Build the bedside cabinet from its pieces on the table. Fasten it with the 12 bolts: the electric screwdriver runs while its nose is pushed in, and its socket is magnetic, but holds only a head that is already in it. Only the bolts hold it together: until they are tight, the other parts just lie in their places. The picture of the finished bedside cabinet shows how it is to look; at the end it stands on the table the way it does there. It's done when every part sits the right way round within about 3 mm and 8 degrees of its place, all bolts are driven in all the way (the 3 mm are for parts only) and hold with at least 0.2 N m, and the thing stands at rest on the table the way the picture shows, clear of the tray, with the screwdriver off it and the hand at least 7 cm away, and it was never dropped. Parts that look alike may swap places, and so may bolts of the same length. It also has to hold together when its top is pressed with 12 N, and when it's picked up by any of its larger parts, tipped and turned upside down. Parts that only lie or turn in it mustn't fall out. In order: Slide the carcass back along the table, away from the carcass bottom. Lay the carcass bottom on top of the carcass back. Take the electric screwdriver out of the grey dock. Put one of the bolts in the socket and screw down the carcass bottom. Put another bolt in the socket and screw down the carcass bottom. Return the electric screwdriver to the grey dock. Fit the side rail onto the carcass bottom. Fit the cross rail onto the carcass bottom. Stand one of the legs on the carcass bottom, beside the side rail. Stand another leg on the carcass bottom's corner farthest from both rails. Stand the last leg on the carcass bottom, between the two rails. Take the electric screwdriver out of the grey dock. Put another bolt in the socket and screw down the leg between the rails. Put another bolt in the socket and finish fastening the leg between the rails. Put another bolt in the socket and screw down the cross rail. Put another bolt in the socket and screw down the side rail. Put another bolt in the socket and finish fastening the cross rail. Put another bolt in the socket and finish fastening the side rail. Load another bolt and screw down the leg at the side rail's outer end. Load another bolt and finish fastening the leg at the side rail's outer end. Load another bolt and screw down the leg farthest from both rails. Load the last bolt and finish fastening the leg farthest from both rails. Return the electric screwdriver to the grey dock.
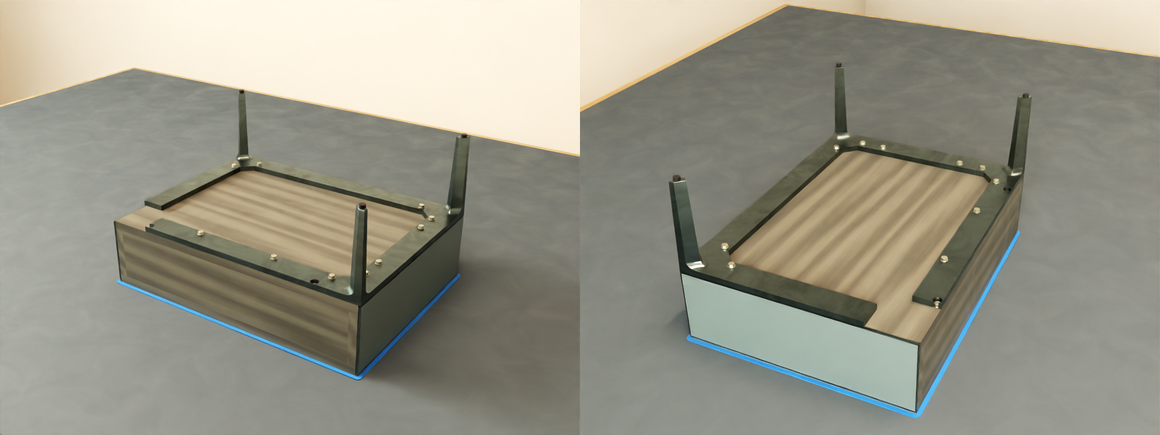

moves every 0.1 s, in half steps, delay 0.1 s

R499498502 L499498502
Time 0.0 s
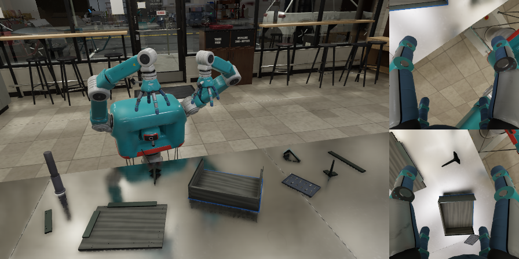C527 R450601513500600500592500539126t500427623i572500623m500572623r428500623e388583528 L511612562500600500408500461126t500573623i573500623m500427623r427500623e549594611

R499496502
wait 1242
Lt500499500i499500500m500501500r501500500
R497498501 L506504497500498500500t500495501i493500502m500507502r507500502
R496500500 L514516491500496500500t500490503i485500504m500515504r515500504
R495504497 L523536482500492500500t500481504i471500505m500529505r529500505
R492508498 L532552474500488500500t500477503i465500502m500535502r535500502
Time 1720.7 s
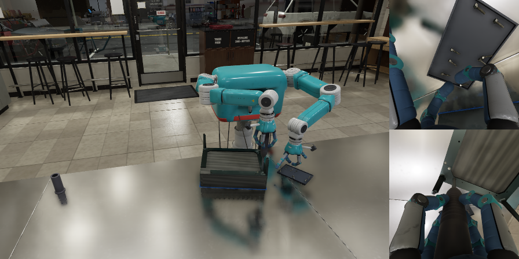C527 R573644495502600499548500587025t500481622i519500622m500520622r481500622e514596537 L617686518500600500543500410007t500511611i596500609m500490611r404500608e671611561

Ri468498477m496465475r535498474
Ri468498477m496465475r535498474
Ri468498477m496465475r535498474
Ri468498477m496465475r535498474
Ri468498477m496465475r535498474
Ri468498477m496465475r535498474
Ri468498477m496465475r535498474
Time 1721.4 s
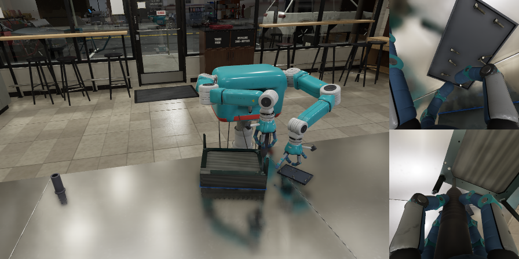C527 R573644495502600499549500587025t500481622i519500622m500520622r481500622e514596537 L617686518500600500543500410007t500511611i596500609m500490611r404500608e671611561

Ri468498477m496465475r535498474
Ri468498477m496465475r535498474
Ri468498477m496465475r535498474
Ri468498477m496465475r535498474
Ri468498477m496465475r535498474
Ri467498477m496465475r535498474
Ri467498477m496465475r535498474
Ri467498477m496465475r535498474
Rt499525484i467498477m496465475r535498475
Rt499525484i467498477m496465475r535498475
Rt499525484i467498477m496465475r535498475
Rt499525484i467498477m496465475r535498475
Rt499525484i467498477m496465475r535498475
Rt499525484i467498477m496465475r535498475
Rt499525484i467498477m496465475r535498475
Rt499525484i467498477m496465475r535498475
Rt499526484i467498477m496465475r535498475
Rt499526484i467498477m496465475r534498475
Rt499525484i467498477m496465475r534498475
Rt499525484i467498477m496465475r534498475
Rt499525484i467498477m496465475r534498475
Rt499526484i467498477m496465475r534498475
Rt499526484i467498477m496465475r534498475
Rt499525484i467498477m496465475r534498475
Rt499525484i467498477m496465475r534498475
Rt499525484i467498477m497465475r534498475
Rt499526484i467498477m497465475r534498475
Rt499526484i467498477m497465475r534498475
Rt499526484i467498477m497465475r534498475
Rt499525484i467498477m497465475r534498475 L500498500
Rt499525484i467498477m497465475r534498475 L500502500
Rt499526484i467498477m497465475r534498475 L500510500
Rt499526484i467498477m497465475r534498475 L500518500500498500500
Rt499526484i467498477m497465475r534498475 L500526500
Rt499526484i467498477m497465475r534498475 L502532501
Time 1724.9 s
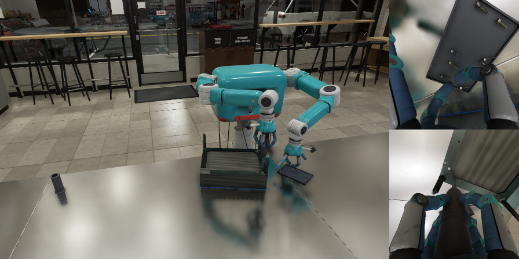C527 R573644495502600499549500587025t500481622i519500622m500520622r481500622e514596537 L617690518500600501544500410007t500510611i596500609m500490611r404500608e670613561

Rt499526484i467498477m497465475r534498475 L502534501
Rt499526484i467498477m497465475r534498475 L502528501500498500500
Rt499526484i467498477m497465475r534498475 L503518499
Rt499526484i467498477m497465475r534498475 L504512500
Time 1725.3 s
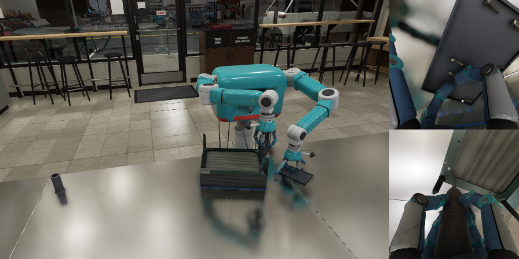C527 R573644495502600499549500587025t500481622i519500622m500520622r481500622e514596537 L617697518500600501545500411007t500511611i596500609m500490611r404500608e670617561

Rt499526484i467498477m497465475r534498475 L502510501
Rt499526484i467498477m497465475r534498475 L501510503
Ri467498477m497465474r534498475 Lm500498501
Ri467498477m497465474r534498475 Lm500497502
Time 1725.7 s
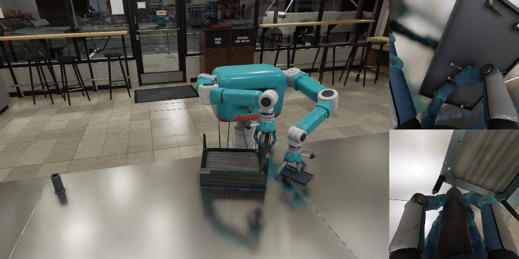C527 R573644495502600499549500587025t500481622i519500622m500520622r481500622e514596537 L618698518500600500545500411004t500509610i596500609m500492610r404500608e670618561

Ri467498477m497465474r534498475
Ri467498477m497465474r534498475 Lm500496503
Rt499526484i467498477m497465475r534498476 Lt500502503
Rt499526484i467498477m497465475r534498476
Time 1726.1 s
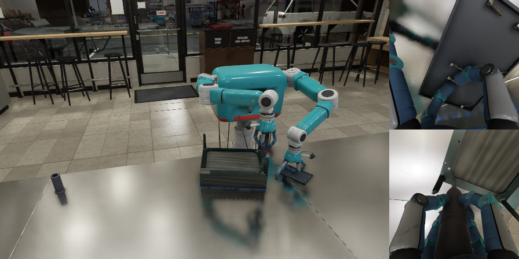C527 R573644495502600499549500587025t500481622i519500622m500520622r481500622e514596537 L618698518500600500545500411005t500509610i596500609m500492609r404500608e670618561

Ri467498477m497465474r534498475 Lm500495504
Ri467498477m497465474r534498475 Lt500502504
Rt499526484i467498477m497465475r534498476
Rt499526484i467498477m497465475r534498476 Lt500503504m500494505
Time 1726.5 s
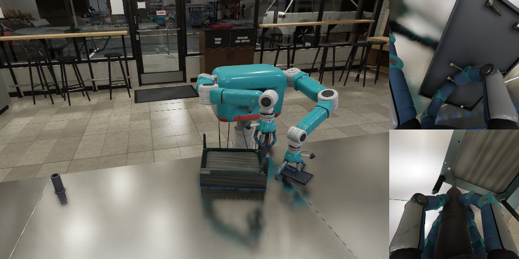C527 R573644495502600499549500587025t500481622i519500622m500520622r481500622e514596537 L618698518500600500545500411004t500509610i596500609m500491610r404500608e670618561

Rt499526484i467498477m497465475r534498476
Rt499526484i467498477m497465475r534498476 Lt500504504
Rt499526484i467498477m497465475r534498476 Lm500494505
Rt499526484i467498477m497465475r534498476
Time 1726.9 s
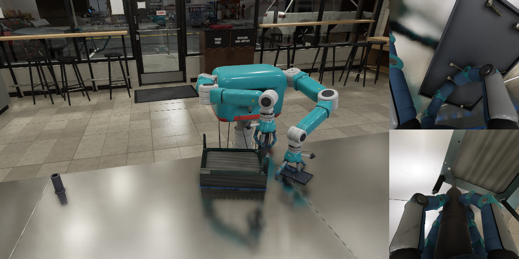C527 R573644495502600499549500587025t500481622i519500622m500520622r481500622e514596537 L618698518500600500545500411005t500509610i596500609m500491610r404500608e670618561

Rt499526484i467498477m497465475r534498476 Lt500505504m500493505
Rt499526484i467498477m497465475r534498476
Rt499526484i467498477m497465475r534498476
R497514501502500501500t499526484i467498477m497465475r534498476 Lt500505504m500492505
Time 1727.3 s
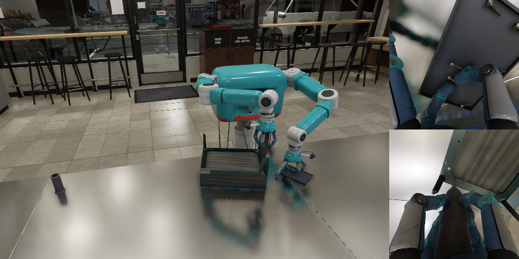C527 R573644495502600499549500587025t500481622i519500622m500520622r481500622e514596537 L618697518500600500545500411005t500510611i596500609m500491610r404500608e670617561

Rt499526484i467498477m497465475r534498476
Rt499526484i467498477m497465475r534498476
Rt499526484i467498477m497465475r534498476 L501506503t500505505
Rt499526484i467498477m497465475r534498476 L503504504t500497502m500502502
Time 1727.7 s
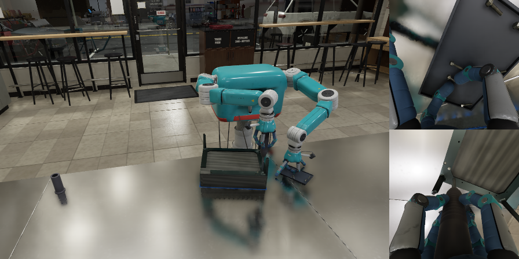C527 R573644495502600499549500587025t500481622i519500622m500520622r481500622e513596537 L618697518500600500545500411007t500510611i596500609m500490611r404500608e670617561

Rt499526484i467498477m497465475r534498476 Lt500496501m500504501
Rt499526484i467498477m497465475r534498476 Lt500495500m500505500
Rt499526484i467498477m497465475r534498476 L501506503t500495500m500505500
Rt499526484i467498477m497465475r534498476 Lt500499499m500501499
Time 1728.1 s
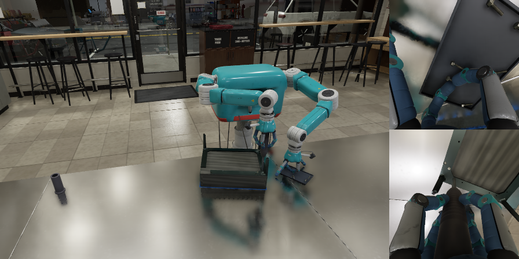C527 R573644495502600499549500587025t500481622i519500622m500520622r481500622e513596537 L618697518500600500545500411000t500505611i596500609m500493611r404500608e670617561

Rt499526484i467498477m497465475r534498476 Lt500498498i497500502m500504497r503500503
Rt499526484i467498477m497465475r534498476 Li495500504m500505496r505500504
Rt499526484i467498477m497465475r534498476 L502500501i495500504m500504497
Ri467498477m497465475r534498476 L502494501i495500504m500504498r505500504
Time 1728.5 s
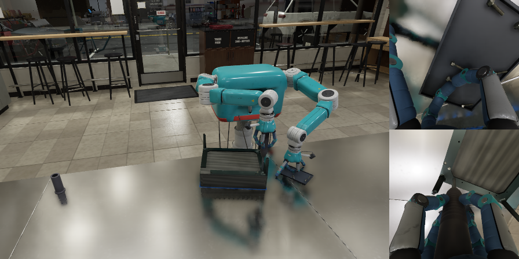C527 R573644495502600499549500587025t500481622i519500622m500520622r481500622e513596537 L618698518500600500545500411000t500505610i592500612m500494610r408500612e670617561

Ri467498477m497465475r534498476 L502488501i495500504r505500504
Ri467498477m497465475r534498476 L501480498t500497498i495500504m500505497r505500504
R499514502i467498477m497465475r534499476 L501476498t500496497i494500504m500506496r506500504
Ri467498477m497465475r534499476 L500476500i494500504r505500503
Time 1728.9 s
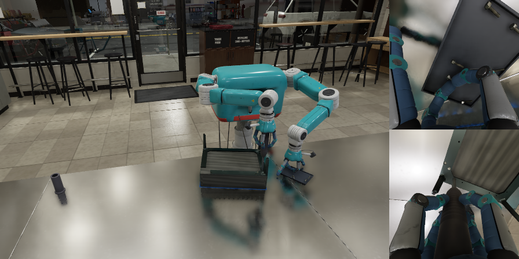C527 R573644495502600499549500587025t500481622i519500622m500520622r481500622e513596537 L618695518500600500545500411000t500505610i588500615m500494610r412500615e670616561

Ri467499477m497465475r534499476 L500476500i494500503r505500503
Ri467499477m497465475r534499476 L500478500i495500503r506500503
Ri467499477m497465475r534499476 L500486500i495500503r506500503
Ri467499477m497465474r534499476 Li495500503
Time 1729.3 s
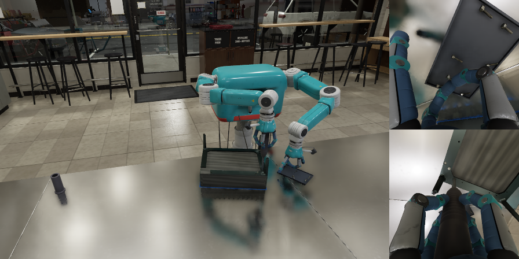C527 R573644495502600499549500587025t500481622i519500622m500520622r481500622e514596537 L618691518500600500545500411000t500505610i581500620m500494610r420500620e672613561

Ri467499477m497465474r534499476 Li497500502r505500502
Ri467499477m497465474r534499476
Ri467499477m497465474r534499476
Ri467499477m497465474r534499476 Li501500499
Ri467499477m497465474r534499476
Ri467499477m497465474r534499476
Ri467499477m497465474r534499476 Li499500500
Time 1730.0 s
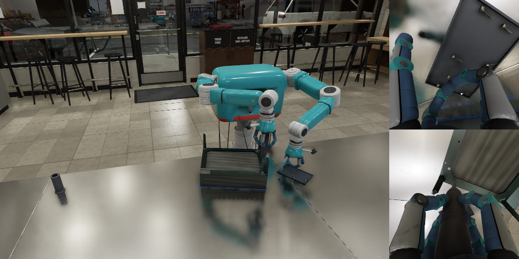C527 R573644495502600499549500587025t500481622i519500622m500520622r481500622e514596537 L618691518500600500545500411000t500505610i577500621m500494610r424500621e672613561

Ri467499477m497465474r534499476 Li498500501
Ri467499477m497465474r534499476 Li497500501
Ri467499477m497465474r534499476
Ri467499477m497465474r534499476
Ri467499477m497465474r534499476
Ri467499477m497465474r534499476
Ri467499477m497465474r534499476
Ri467499476m497465474r534499476
Ri467499476m497464474r534499476
Ri467499477m497464474r534499476
Ri467499477m497464474r534499476
Ri467499477m497464474r534499476
Ri467499476m497464474r534499476
Ri467499476m497464474r534499476
Ri467499477m497464474r534499476
Ri467499477m497464474r534499476
Rt499526483i467499477m497464474r534499476 L499494502499502502500
Rt499526483i467499476m497464474r534499476 L498488504499506502500
Ri467499476m497464474r534499476 L497484501496514503500
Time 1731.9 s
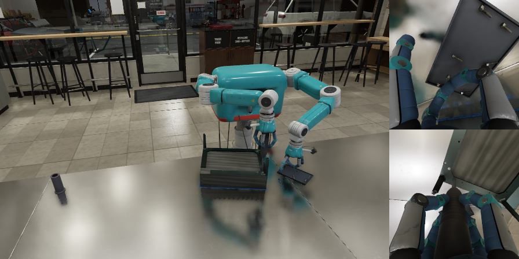C527 R573644495502600499549500587025t500481622i519500622m500520622r481500622e514596537 L618690519500600500544500410000t500505610i575500622m500494610r424500621e672613561

Ri467499476m497464474r533499476 L497486501495522504500
Ri467499476m497464474r534499476 L497488501495528506500m500507495
Ri467499476m497464474r534499476 L497490501494532508500
Ri467499477m497464474r533499477 L499488502493534510500
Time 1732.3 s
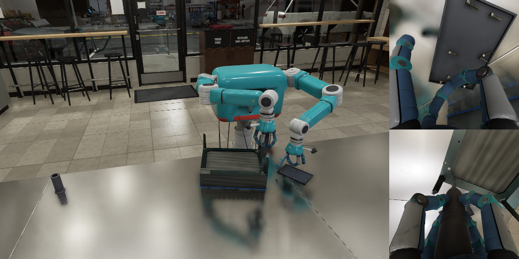C527 R573644495502600499549500587025t500481622i519500622m500520622r481500622e514596537 L617688519495600496524498403000t500505610i575500622m500494610r424500621e675612562

Ri467499477m497464474r533499477 L498488504493534510500
Ri467499476m497464474r533499476 L499488502494534508500
Ri467499477m497464474r533499477 L497488501494534508500
Ri467499477m497464474r533499477 L497488501493534510500
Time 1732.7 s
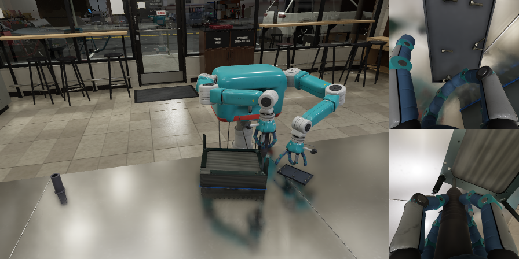C527 R573644495502600499549500587025t500481622i519500622m500520622r481500622e514596537 L617685519487599493499493400000t500505610i575500622m500494610r424500621e680612564

Ri467499477m497464474r533499477 L498490499493534510500
Ri467499477m497464474r533499477 L498490499492534507500
Ri467499477m497464474r533499477 L499490502492534507500
Ri467499477m497464474r533499477 L497488501494534508500
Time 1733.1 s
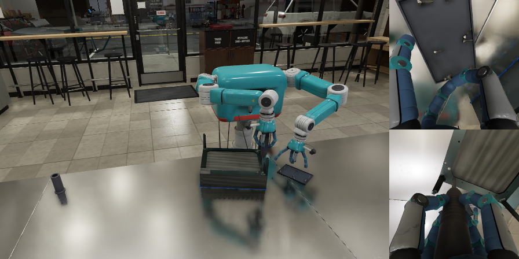C527 R573644495502600499549500587025t500481622i519500622m500520622r481500622e514596537 L616684519480598492476487404000t500505610i575500622m500494610r424500621e683612566

Ri467499477m497464474r533499477 L498488499494534508500
Ri467499477m497464474r533499477 L497490501493534510500
Ri467499477m497464474r533499477 L497492501493534510500
Ri467499477m497464474r533499477 L497490501492532507500
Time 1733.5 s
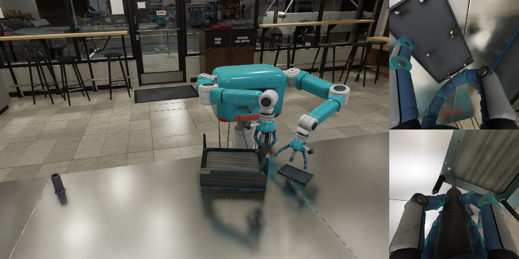C527 R573644495502600499549500587025t500481622i519500622m500520622r481500622e514596537 L616682520470595493451479416000t500505610i575500622m500494610r424500621e686614568

Ri467499477m497464474r533499477 L499488502489532508500
Ri467499477m497464474r533499477 L498488504487532507500
Ri467499477m497464474r533499477 L499490502486530506500
Ri467499477m497464474r533499477 L497490501483530507500
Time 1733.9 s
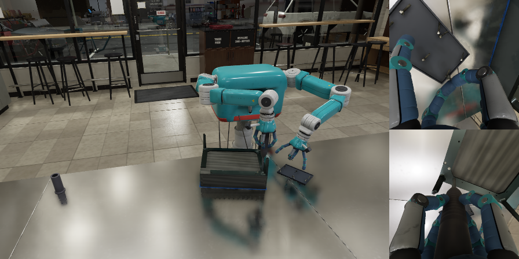C527 R573644495502600499549500587025t500481622i519500622m500520622r481500622e514596537 L615680520464593492433469432000t500505610i575500622m500494610r424500621e689615569

Ri467499477m497464474r533499477 L499490502483530507500
Ri467499477m497464474r533499477 L498488504483530507500
Ri467499477m497464474r533499477 L496488503480530508500
Ri467499477m497464474r533499477 L497488501480530508500
